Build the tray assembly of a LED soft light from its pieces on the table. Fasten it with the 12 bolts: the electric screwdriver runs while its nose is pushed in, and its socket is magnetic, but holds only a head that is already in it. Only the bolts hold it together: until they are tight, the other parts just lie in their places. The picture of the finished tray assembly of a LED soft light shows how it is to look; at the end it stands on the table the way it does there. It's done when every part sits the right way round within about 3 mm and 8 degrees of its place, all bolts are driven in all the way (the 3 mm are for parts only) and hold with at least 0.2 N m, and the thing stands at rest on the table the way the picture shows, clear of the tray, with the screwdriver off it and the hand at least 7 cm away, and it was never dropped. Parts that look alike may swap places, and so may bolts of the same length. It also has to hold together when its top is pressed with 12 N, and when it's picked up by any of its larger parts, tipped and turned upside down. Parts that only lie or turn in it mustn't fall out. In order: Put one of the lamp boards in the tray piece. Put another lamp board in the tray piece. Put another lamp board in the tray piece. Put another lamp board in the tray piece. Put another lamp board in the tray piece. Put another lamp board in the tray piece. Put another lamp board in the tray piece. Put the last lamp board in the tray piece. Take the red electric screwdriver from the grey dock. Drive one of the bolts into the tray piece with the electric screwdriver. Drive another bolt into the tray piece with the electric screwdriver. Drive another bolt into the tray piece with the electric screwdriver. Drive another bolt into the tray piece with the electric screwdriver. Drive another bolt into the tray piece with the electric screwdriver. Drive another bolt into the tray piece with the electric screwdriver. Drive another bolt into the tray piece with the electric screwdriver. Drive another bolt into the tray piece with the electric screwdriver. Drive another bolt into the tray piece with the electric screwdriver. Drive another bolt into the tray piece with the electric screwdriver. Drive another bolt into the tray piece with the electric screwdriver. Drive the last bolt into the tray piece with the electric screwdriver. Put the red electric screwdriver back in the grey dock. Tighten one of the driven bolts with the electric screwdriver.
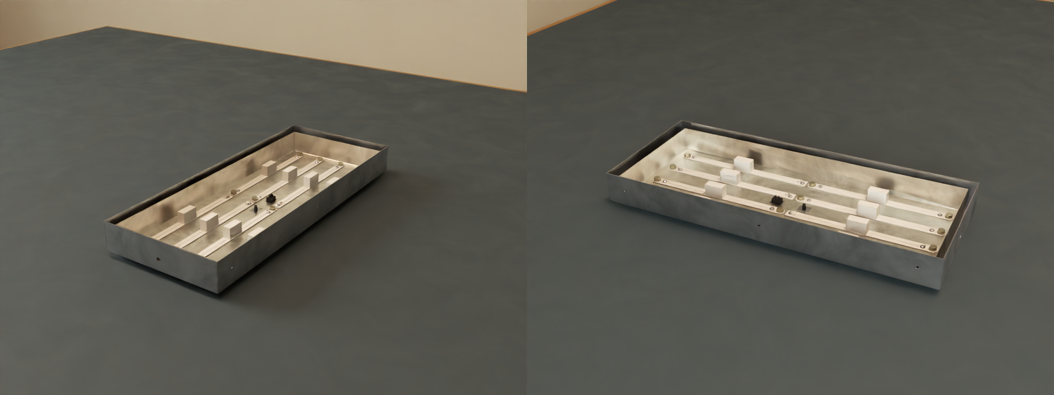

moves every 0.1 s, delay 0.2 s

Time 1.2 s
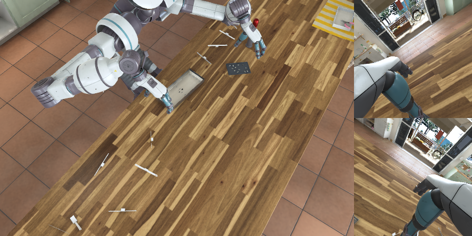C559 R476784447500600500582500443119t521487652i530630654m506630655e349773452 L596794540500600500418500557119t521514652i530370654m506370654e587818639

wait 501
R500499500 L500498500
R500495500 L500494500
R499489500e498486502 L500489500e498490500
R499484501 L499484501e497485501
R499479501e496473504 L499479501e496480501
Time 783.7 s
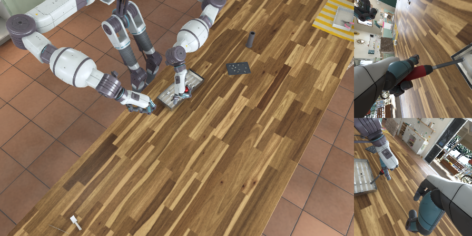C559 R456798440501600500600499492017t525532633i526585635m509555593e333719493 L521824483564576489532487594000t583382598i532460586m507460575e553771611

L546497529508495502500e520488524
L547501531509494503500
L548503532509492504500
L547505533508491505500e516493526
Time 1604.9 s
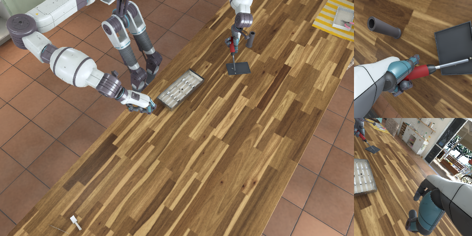C559 R456797440500600500600500492017t525532633i526585635m509555593e334720493 L574850600427567483451432445000t585383598i531459584m507458572e579749699

L500498500
hold
hold
hold
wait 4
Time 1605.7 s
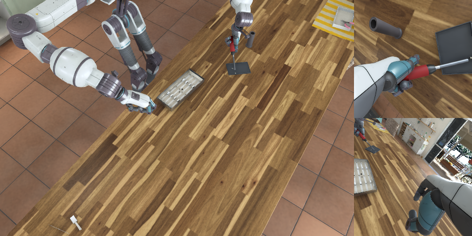C559 R456798440500600500600500492017t525532633i526585635m509555593e334720493 L574849601427566483451432445000t585383598i531459584m507458572e579749699

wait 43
L502499501500502499500
L509499503500507497500e502494496
L515499504500511495500
L514500503500510495500
L509502502500507497500
L505501501
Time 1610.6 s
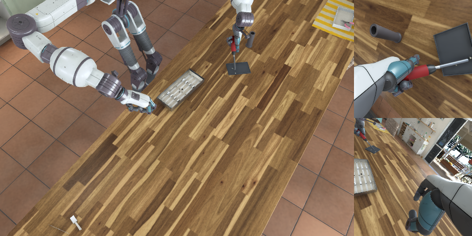C559 R456797441500600500600500492017t525532633i526585635m509555593e334720493 L577849602428568490445434449000t585383598i531459584m507458572e580747698

L502500501500501498500
hold
hold
hold
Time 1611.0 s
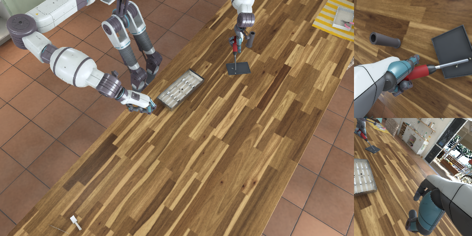C559 R457798440500600500600500492017t525532633i526585635m509555593e334720493 L579850603429570494440436452000t585383598i531459584m507458572e580747697

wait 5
L500499500500500500500
hold
hold
hold
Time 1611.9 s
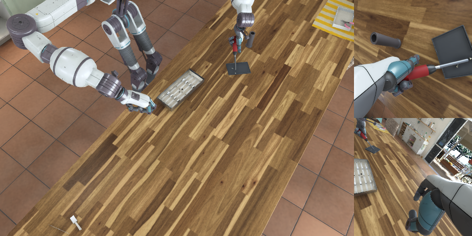C559 R456798440500600500600500492017t525532633i526585635m509555593e334720493 L579850603429570495440436452000t585383598i531459584m507458572e580747697

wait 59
L500500499
L500502498
L500504497
L500505496
L501504496
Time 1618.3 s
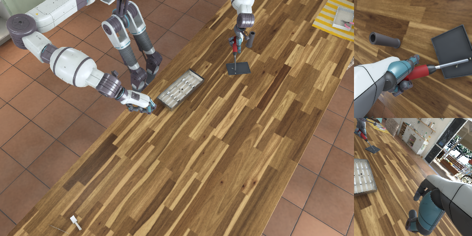C559 R456797440500600500600500492017t525532633i526585635m509555593e334720493 L579850602429570495440436452000t585383598i531459584m507458572e580747696

L501502496
L500500497499500499500
L500500497
L500501497
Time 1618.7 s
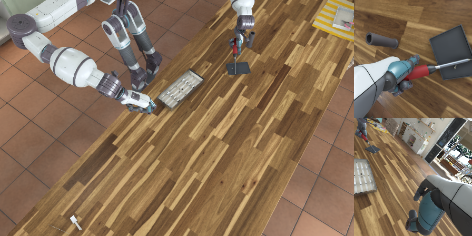C559 R457798440500600500600500492017t525532633i526585635m509555593e334720493 L580852601429570495440436452000t585383598i531459584m507458572e580748694

L500501497
L500500498
hold
L500500499
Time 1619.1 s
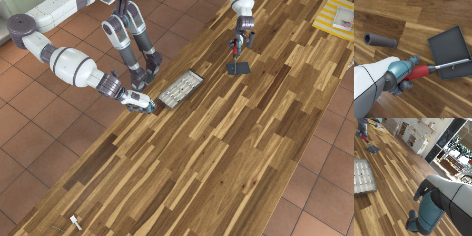C559 R456798440500600500600500492017t525532633i526585635m509555593e334720493 L579853600429570495440436452000t585383598i531459584m507458572e580749693

hold
L500500499
L501499498
hold
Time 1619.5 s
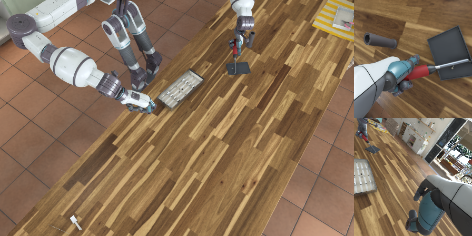C559 R456797441500600500600500492017t525532633i526585635m509555593e334720493 L579853600429571494440436452000t585383598i531459584m507458572e580749693

L500498499
L500497499
L500496500
L500495501
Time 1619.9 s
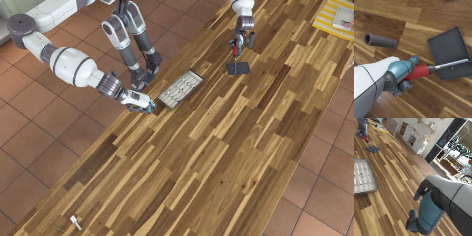C559 R456798441500600500600500492017t525532633i526585635m509555593e334720493 L580852599429571494440436452000t585383598i531459584m507458572e580749693

L500494503
L500492505
L500490507
L500490506
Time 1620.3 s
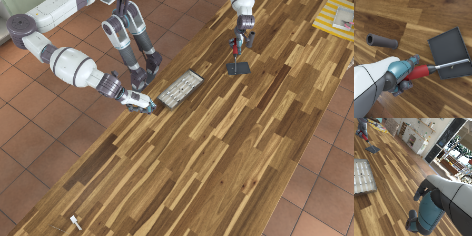C559 R456798440500600500600500492017t525532633i526585635m509555593e333720493 L580850600429570494440436452000t585383598i531459584m507458572e580748694

L500492504
Le501495501
hold
L500499500
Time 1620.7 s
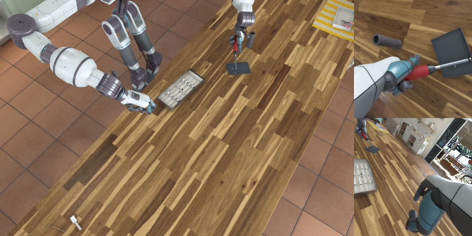C559 R456797441500600500600500492017t525532633i526585635m509555593e334720493 L580847602429571494440436452000t585383598i531459584m507458572e580746697

hold
hold
hold
hold
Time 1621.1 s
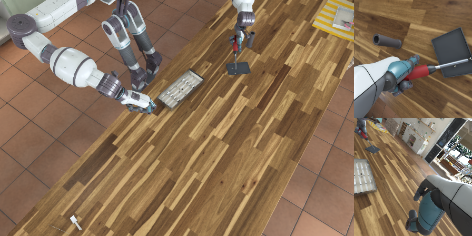C559 R456797440500600500600500492017t525532633i526585635m509555593e334720493 L580847602429570495440436452000t585383598i531459584m507458572e580745697

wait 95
L501499501
L503496502500502500500
L507493504500506499500
L520493505500517498500
L534494505501526498500
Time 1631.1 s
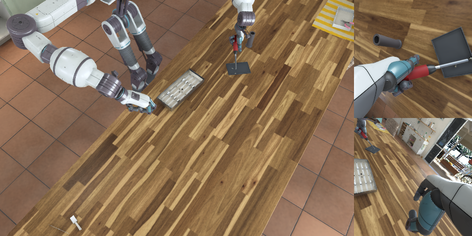C559 R456798440500600500600500492017t525532633i526585635m509555593e334720493 L580847603429570495440436453000t585383598i531459584m507458572e580745697

L541494501503531497500e505491475
L541494496504533496500
L539491491505533494500
L536488487506532493500e503487467
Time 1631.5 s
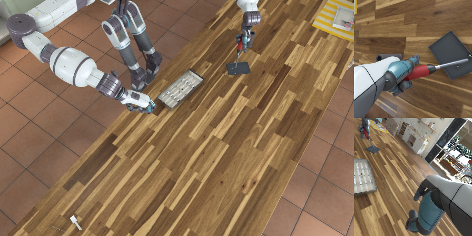C559 R456797441500600500600500492017t525532633i526585635m509555593e334720493 L592844605432571519427438473000t585383598i531459584m507458572e582743691

L531485481506532491500
L526483476506531489500
L520483472506530487500e500483469
L514482470506530486500
